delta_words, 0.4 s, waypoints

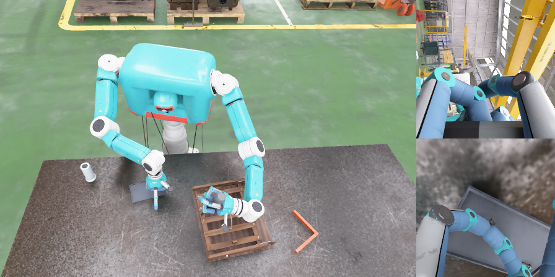R -177 1083 616, -1 100 -3, -100 -1 -5, 0, tips 0 -4 111, 92 0 113, 0 5 111, -89 0 114. L 8 870 468, -94 -33 5, 17 -60 -78, 0, tips 0 -1 113, 5 0 76, 0 -10 75, -8 0 76. Base. Camera 1105, 3 76 65, 100 -4 0

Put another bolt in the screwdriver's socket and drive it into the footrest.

R left 6 up 33 away 12 tipnear 20 ccw 12 tipleft 4t500503498i500500500m500494496r500500500 L left 74 up 16 near 23 tipaway 20 ccw 3 tipright 9 open 1t503499499i515498440m504488442r486496442 B500500500
